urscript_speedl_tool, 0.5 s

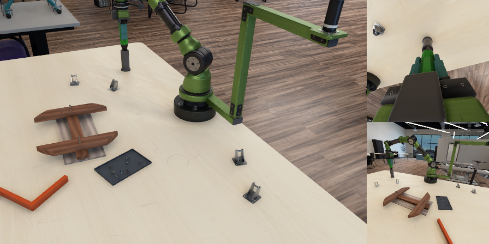R -265 500 1533, 0 100 0, -33 0 94, 34. Camera 674, 2 54 84, 100 -3 0

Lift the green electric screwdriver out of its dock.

speedl(in_tool([-0.002, 0.000, -0.119, 0.00, 0.00, 0.00]), a=5)
rq_move(251)
